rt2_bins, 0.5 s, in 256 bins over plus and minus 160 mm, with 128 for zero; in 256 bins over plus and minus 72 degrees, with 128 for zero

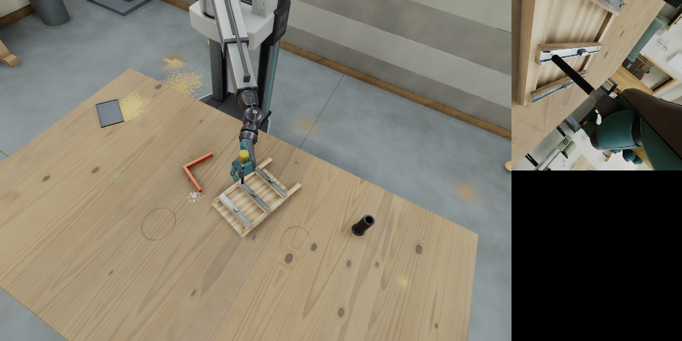R 713 480 146, 94 -30 -14, 27 94 -23, 0, tips 36 64 103, 19 32 73, 5 29 74, -8 26 68, -20 28 67. Base. Camera 1118 742 943, -50 -21 -84, -49 87 7

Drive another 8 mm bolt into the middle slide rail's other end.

0 128 128 124 128 128 128 255 128 128 128 128 128 128 128 128 128 129 128 128 128 128 128 128 128 128
